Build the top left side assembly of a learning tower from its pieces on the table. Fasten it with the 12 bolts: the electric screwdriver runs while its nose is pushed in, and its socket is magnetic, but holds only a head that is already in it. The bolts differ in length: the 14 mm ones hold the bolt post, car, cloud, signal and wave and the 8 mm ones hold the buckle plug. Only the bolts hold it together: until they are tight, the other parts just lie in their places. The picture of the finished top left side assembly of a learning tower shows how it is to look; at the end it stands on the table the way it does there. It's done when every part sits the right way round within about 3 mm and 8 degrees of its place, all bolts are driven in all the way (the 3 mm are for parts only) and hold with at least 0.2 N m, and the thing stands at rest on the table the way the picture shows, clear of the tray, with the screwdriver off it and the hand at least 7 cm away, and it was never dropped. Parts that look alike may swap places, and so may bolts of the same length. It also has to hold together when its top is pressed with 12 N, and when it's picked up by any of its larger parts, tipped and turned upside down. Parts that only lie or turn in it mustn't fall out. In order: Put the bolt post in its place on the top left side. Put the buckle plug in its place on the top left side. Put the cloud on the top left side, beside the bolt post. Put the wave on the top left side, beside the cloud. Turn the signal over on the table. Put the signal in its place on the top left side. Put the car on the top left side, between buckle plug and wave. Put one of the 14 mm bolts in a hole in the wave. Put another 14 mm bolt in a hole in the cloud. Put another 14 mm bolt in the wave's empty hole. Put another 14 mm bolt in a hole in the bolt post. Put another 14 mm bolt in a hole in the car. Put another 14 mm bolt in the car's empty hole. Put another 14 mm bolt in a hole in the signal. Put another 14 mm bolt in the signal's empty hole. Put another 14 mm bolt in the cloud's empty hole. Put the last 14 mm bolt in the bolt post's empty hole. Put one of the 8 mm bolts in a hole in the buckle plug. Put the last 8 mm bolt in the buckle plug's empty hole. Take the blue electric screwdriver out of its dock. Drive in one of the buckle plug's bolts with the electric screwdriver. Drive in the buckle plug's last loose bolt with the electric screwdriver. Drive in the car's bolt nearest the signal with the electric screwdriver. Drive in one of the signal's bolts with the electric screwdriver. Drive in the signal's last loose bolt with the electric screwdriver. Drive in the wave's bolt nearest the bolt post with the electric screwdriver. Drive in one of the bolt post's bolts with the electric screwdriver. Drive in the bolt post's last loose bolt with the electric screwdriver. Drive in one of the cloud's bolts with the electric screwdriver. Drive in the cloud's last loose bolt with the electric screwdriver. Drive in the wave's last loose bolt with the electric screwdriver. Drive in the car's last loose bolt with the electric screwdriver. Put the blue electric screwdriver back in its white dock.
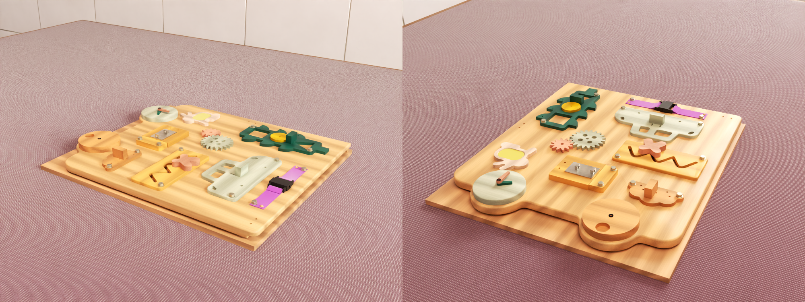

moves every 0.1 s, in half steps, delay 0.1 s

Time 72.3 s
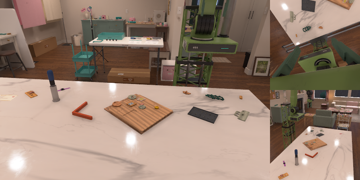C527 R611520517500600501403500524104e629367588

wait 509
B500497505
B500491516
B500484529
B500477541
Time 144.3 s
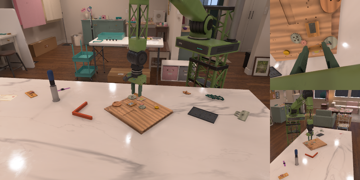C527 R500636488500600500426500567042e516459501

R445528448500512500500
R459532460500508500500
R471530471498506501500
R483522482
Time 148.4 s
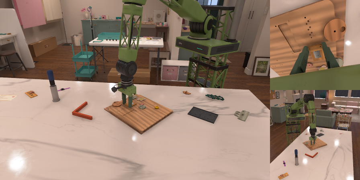C527 R490645477500600500431500572042e512470497

R500504500
R500504500
R500504500
R500504500
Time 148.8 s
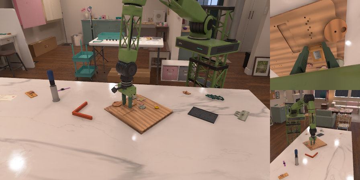C527 R490646477500600500431500572042e512471497

R500504500
R500504500
R500506500
hold
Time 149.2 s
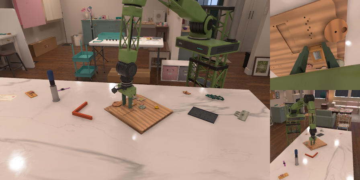C527 R490646477500600500431500572042e512471497

R500504500
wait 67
R500502500
R500500500500500500515
R500500500500500500508
hold
hold
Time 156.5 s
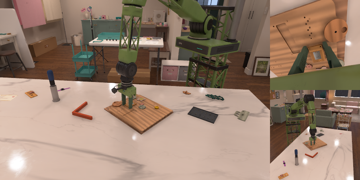C527 R490646477500600500431500572050e512471497

R500498500
R500492500
R498482501
R496464505500504500500
R492448510500510500480
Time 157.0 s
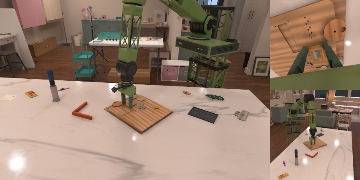C527 R490643477500600500431500572050e513468498

R478440524502522499500
R464440539502536499500
R452444554503552498500
R445446566503562498500
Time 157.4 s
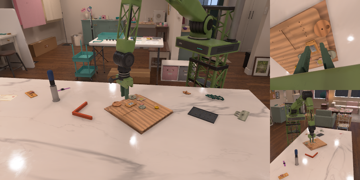C527 R484631484501600501448499585030e511457509

R437448571503564498500
R433452572503566498500
R430454569503568498500
R429454567502568499500
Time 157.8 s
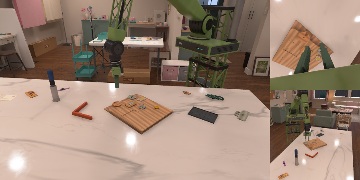C527 R470619499503600502495498600030e505449525

R428458565503568501500
R429464562504568499500
R425472560504566499500
R419476559504566499500
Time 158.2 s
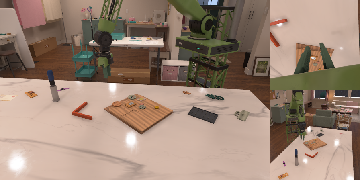C527 R455611513505600502546496589030e499446539

R418484557503568501500
R418494553504568502500
R414504548506568501500
R410512541504568499500
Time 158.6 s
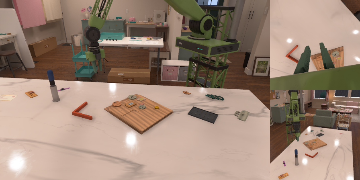C527 R437608525506600502584494554030e491450550

R408520538504568502500
R407526534504566502500
R406534529504564502500
R404542529504564502500
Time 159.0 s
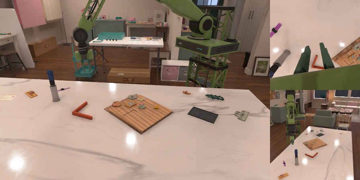C527 R416612533507600502600493506030e481463556

R404550526502562503500
R404554521503558505500
R405556516503556505500
R407554512502556506500
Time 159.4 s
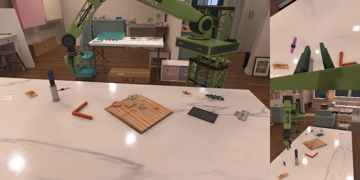C527 R395623539506600502592495461030e471483561

R410558513500554507500
R413564510500550507500
R422572506500544507500
R434572506499538506500
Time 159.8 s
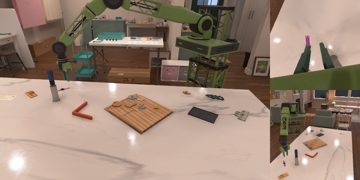C527 R376636542503600500569498428030e463507564

R455556504499524506500
R476538500499512506500
R492516496
hold
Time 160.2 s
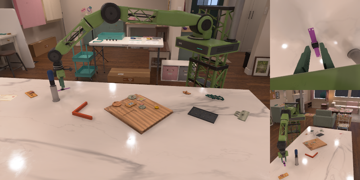C527 R368647542501600499556499417030e461520565

R498500501
R500500500500500500500
hold
hold
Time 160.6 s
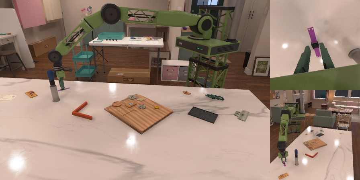C527 R367647542500600499556499417030e461520565

hold
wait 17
R500504500
R500510500
R500518500
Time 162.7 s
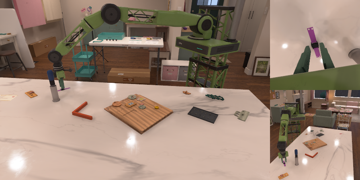C527 R367648542500600499557499417030e461521565

R500520500
R501518502
R501512502503500501484
hold
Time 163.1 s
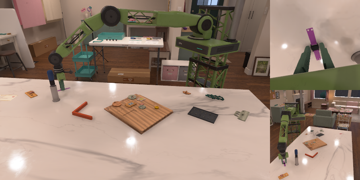C527 R367652542500600500556500417030e461524565

R499500498500500500500
hold
hold
R500500500500500500492
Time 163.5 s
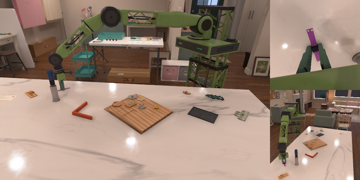C527 R367652542500600500557500418021e461524565

hold
R500502500
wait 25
R500494500
R503484501
R509472503
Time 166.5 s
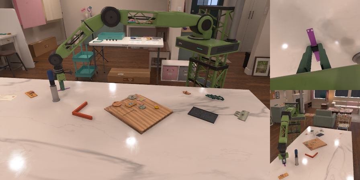C527 R367651542500600500557500418021e461522565

R518466509501500497500
R539462515502500492500
R562460516504500488500
R580458519504500485500
